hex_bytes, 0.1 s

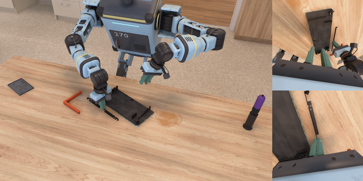R -173 920 939, 0 100 0, -67 0 -74, 0. L 53 761 968, -41 91 7, -83 -34 -44, 22. Base. Camera 942, 1 65 76, 100 -1 0

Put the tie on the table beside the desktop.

800800807800800800FFF800800800800800800CC3800800800
